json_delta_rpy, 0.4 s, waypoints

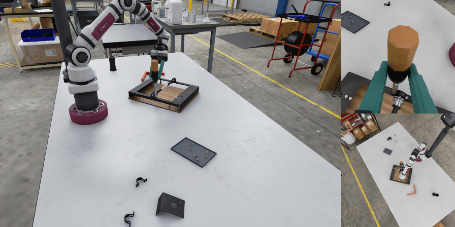R 324 -5 165, -41 -72 -56, -87 50 -1, 30. Camera 53 -998 575, 29 81 -52, 94 -33 1

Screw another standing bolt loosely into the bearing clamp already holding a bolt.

{"arm": {"position": {"x": 2.3, "y": 1.2, "z": -0.5}, "rotation": {"roll": 0.2, "pitch": 0.2, "yaw": -0.1}, "grip": 0.00}}
